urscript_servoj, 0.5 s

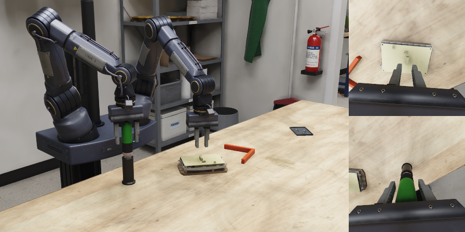R joints 2 20 18 110 -29 59 59, 407 -173 161, 0 1 -100, -46 -89 0, 54. L joints -39 50 -37 87 9 55 150, 514 94 100, -1 0 -100, -59 -81 0, 24. Torso joints 455. Base. Camera 1477 -1043 644, -67 69 -28, 72 70 0
servoj([0.0419, 0.3492, 0.3058, 1.9234, -0.5148, 1.0383, 1.0277]) # right
rq_move(129) # right
servoj([-0.6847, 0.8729, -0.6436, 1.5180, 0.1629, 0.9516, 2.6235]) # left
rq_move(200) # left
set_torso([0.455])
set_base([0.000, 0.000, 0.0000])

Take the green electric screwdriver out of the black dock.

servoj([0.0435, 0.3510, 0.3040, 1.9243, -0.5156, 1.0349, 1.0259]) # right
rq_move(222) # right
